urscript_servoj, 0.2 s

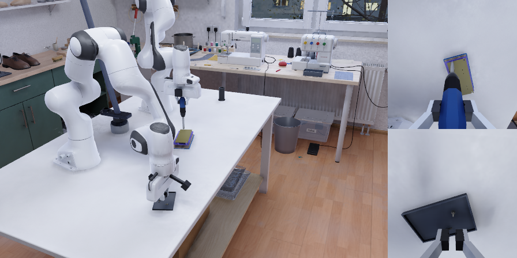R joints -10 27 -4 131 5 22 -202, 567 -499 805, -1 0 -100, 5 -100 0, 8. L joints 39 -10 4 154 2 35 -48, 359 79 951, 0 -1 -100, 100 0 0, 28. Camera 1158 -1452 1587, -40 82 -42, 90 42 -2
servoj([-0.1811, 0.4781, -0.0781, 2.2809, 0.0876, 0.3840, -3.5211]) # right
rq_move(229) # right
servoj([0.6834, -0.1720, 0.0743, 2.6840, 0.0323, 0.6196, -0.8399]) # left
rq_move(165) # left

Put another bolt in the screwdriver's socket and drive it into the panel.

rq_move(226) # right
servoj([0.6836, -0.1736, 0.0743, 2.6839, 0.0323, 0.6212, -0.8396]) # left
rq_move(255) # left
